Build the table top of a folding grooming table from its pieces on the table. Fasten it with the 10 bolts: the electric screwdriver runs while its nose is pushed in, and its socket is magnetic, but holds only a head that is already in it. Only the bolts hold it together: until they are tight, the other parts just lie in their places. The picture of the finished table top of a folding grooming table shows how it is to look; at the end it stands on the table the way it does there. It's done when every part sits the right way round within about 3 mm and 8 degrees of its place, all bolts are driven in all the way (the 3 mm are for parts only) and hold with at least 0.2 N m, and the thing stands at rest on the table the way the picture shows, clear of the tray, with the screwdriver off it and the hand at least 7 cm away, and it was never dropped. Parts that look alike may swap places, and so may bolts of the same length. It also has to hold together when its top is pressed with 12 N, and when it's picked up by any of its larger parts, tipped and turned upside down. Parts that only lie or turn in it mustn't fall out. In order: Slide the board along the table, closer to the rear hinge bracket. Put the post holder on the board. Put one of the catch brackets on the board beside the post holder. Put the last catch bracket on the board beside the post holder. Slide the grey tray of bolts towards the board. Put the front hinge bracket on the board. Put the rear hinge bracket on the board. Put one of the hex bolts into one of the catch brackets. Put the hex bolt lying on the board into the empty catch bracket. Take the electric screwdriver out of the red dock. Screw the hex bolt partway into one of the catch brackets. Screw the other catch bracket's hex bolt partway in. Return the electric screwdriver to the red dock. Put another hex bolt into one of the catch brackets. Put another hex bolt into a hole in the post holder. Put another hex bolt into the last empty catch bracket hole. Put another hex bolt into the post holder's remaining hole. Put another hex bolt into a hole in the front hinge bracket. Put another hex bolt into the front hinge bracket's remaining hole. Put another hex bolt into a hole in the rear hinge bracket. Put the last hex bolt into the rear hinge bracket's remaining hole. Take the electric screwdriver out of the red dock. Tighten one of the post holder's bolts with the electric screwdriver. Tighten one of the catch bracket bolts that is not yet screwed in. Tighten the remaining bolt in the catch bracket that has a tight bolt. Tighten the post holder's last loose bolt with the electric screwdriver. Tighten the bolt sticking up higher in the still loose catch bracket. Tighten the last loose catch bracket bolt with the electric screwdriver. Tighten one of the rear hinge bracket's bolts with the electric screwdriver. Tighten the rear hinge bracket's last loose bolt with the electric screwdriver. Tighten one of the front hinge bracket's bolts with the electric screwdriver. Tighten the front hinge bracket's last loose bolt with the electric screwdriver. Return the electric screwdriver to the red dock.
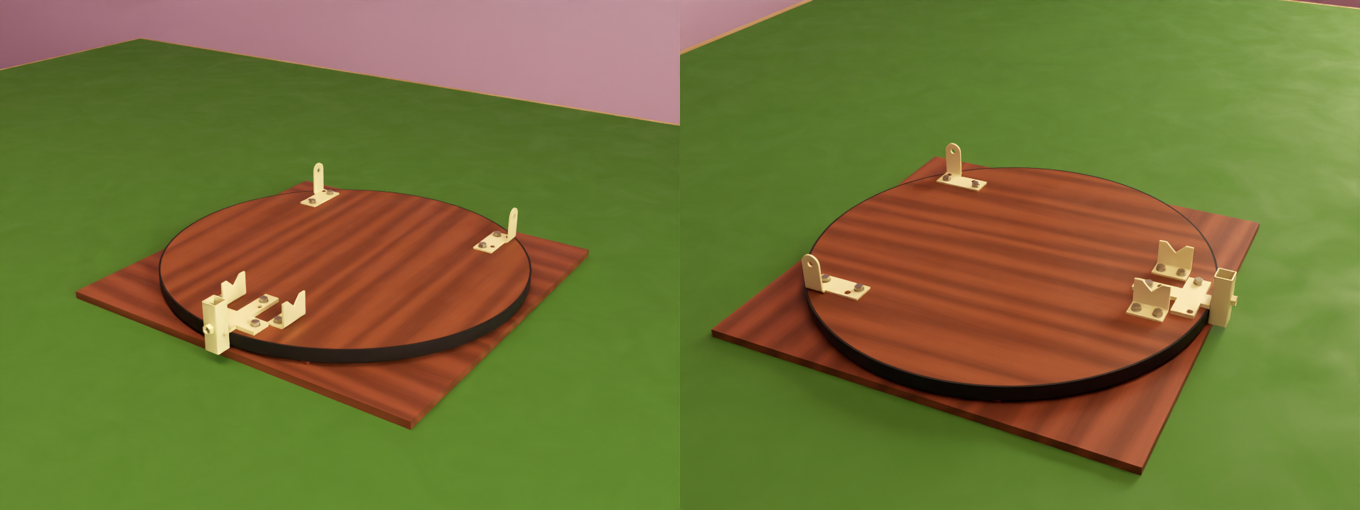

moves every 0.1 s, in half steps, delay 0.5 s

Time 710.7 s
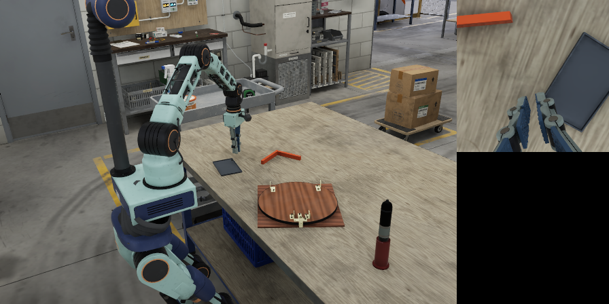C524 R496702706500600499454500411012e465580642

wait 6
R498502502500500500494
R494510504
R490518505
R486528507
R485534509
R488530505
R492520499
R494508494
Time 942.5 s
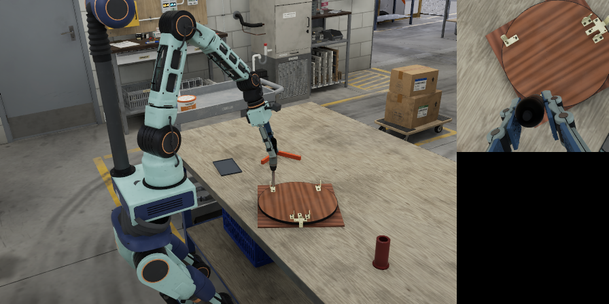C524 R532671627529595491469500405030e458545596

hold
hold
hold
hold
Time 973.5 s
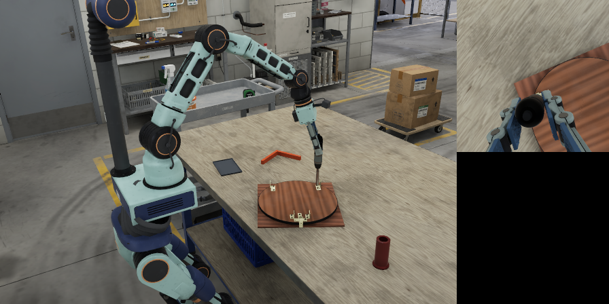C524 R574670624530595494480500402030e483558601

hold
R498502500
hold
R500500500
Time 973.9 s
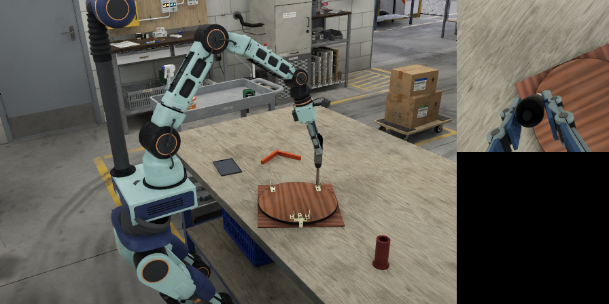C524 R574669625530595494480501402030e483558601

hold
hold
hold
hold
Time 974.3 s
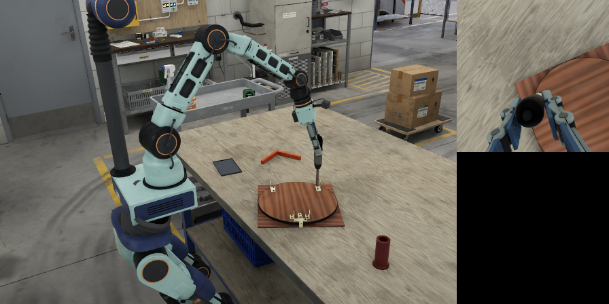C524 R574670625530595494480501402030e483558601

hold
hold
hold
hold
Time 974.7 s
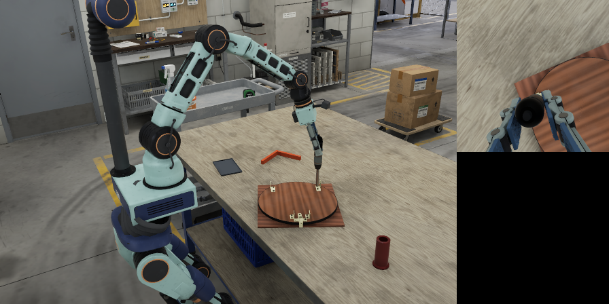C524 R574671625530595494480501402030e483558601

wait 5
R498500502
R498498502
R500496500
R500492500
hold
R498494500
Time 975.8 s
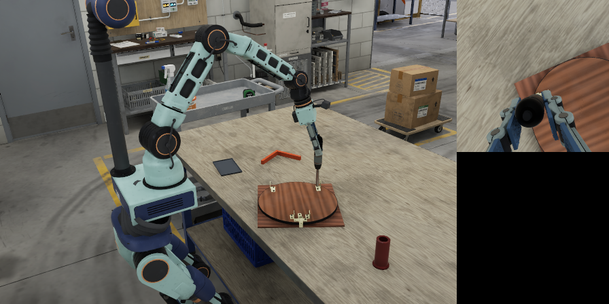C524 R574670625530595494480501402030e483558601

R500496500
R500496500
R500496500
hold
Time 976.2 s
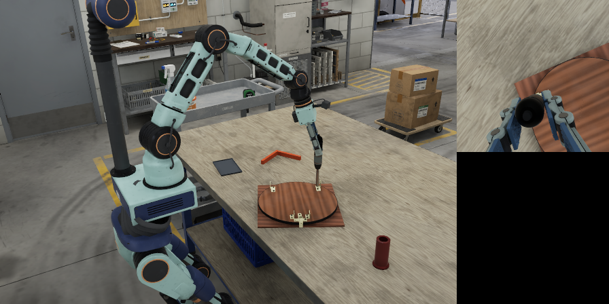C524 R574670625530595494480501402030e483558601

hold
hold
hold
hold
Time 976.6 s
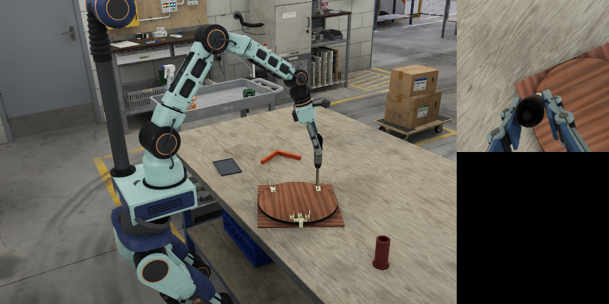C524 R574669625530595494480501402030e483558601

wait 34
R498494500
R498490500
R500486496
R503484488
R503486478
R504494470
R504500468
R504502476
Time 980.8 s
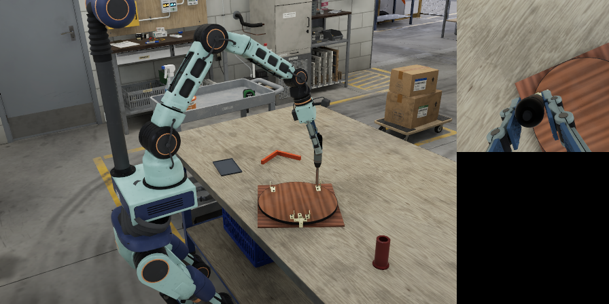C524 R574668625530595494480501402030e482557601

R503500486
hold
hold
hold
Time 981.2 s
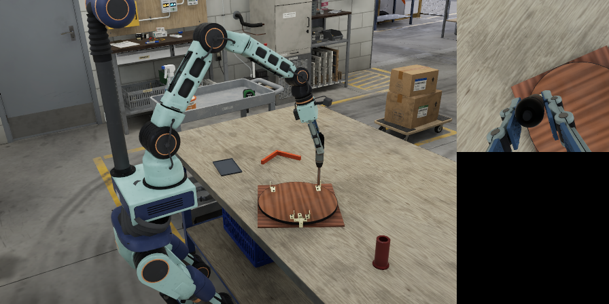C524 R575667620530595495480501402030e482556598

hold
hold
hold
hold
hold
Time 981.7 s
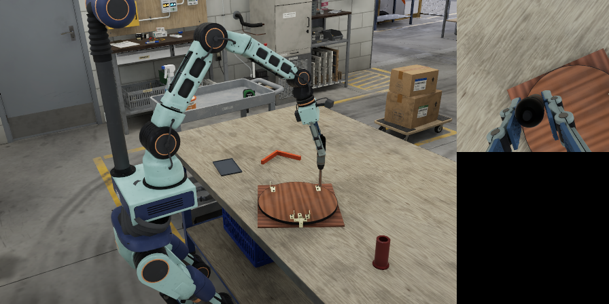C524 R575667617530595494480501402030e482556597

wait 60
R496500500
R492500503
R490502505
R492506505
R496510502
R498508500
hold
R500500500
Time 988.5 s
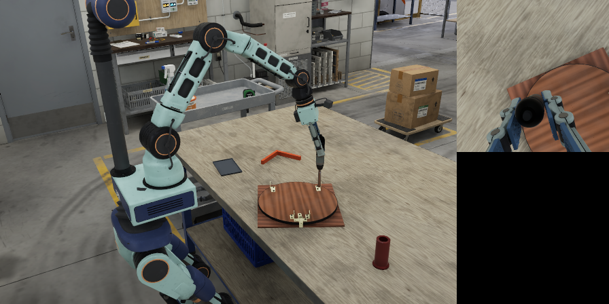C524 R574667618530595494480501402030e482556597

R500500500
hold
hold
hold
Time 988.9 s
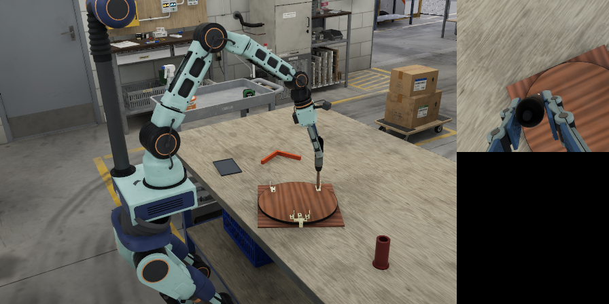C524 R574669618530595494480501402030e482556598

hold
hold
hold
hold
hold
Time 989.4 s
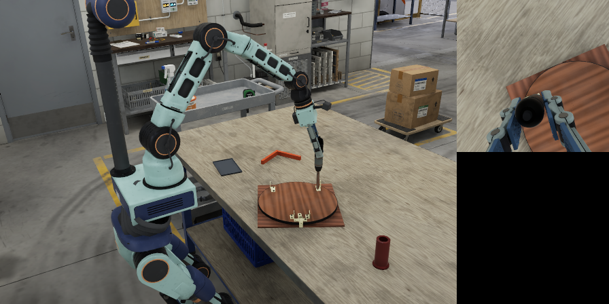C524 R574669618530595494480501402030e482556598

hold
R500500500
R500500502
R498500504
R498502504
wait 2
R500502502502496500500
R500502502502492502500
R502502502502484502500
R502502502502474502500
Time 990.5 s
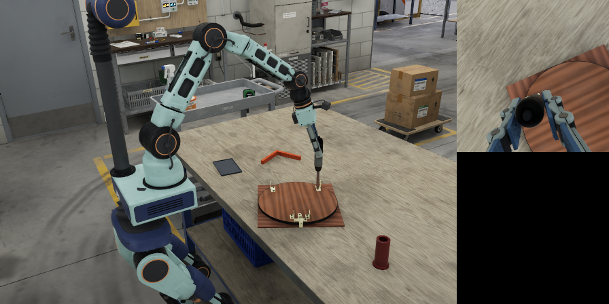C524 R573669618530595494480500402030e482556598

R500502500502468500500
R500502500502466500500
R500500500502466500500
R500500500502468500500
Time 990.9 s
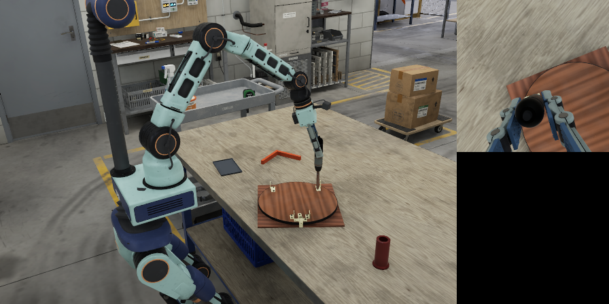C524 R573669618530595495484500401030e482556598

R500500500502484500500
R502500502502512502500
R504500502502532504500
R504500502502538504500
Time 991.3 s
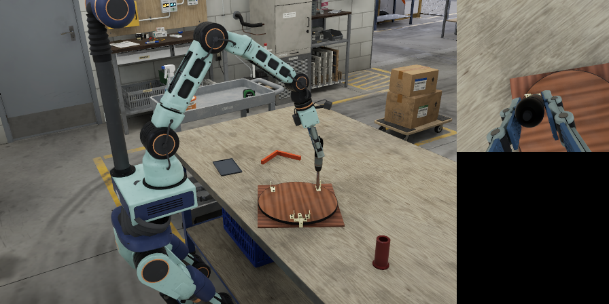C524 R574670618530595502508500400030e483555593

R502500500502538502500
R502500500502538502500
R500500500502538502500
R500500502500538500500
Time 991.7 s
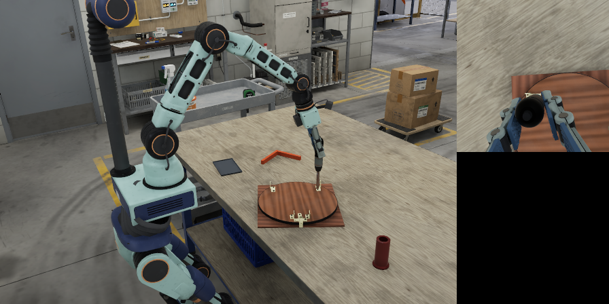C524 R574670618529596503511500401030e484555590

R496500502500538500500
R496500502500538500500
R496500500502538498500
R496500502502536498500
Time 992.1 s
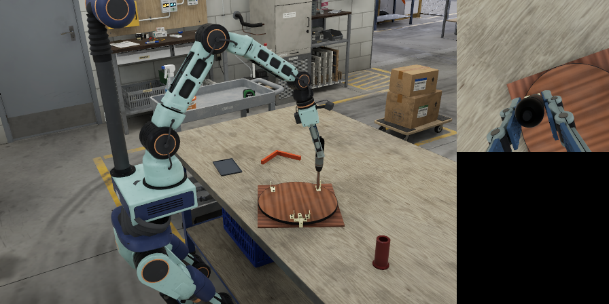C524 R575670618528596495483500401030e484557596

R496500502502522498500
R498500502502496500500
R500500502502476500500
R500500500502466502500
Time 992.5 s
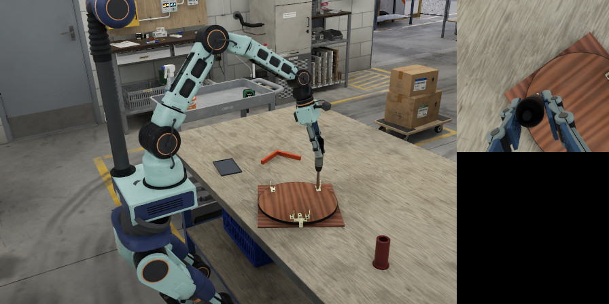C524 R574670618526596487456499410030e483559603

R500500500502464502500
R500500500502466500500
R498500502502472500500
R498500502502480500500
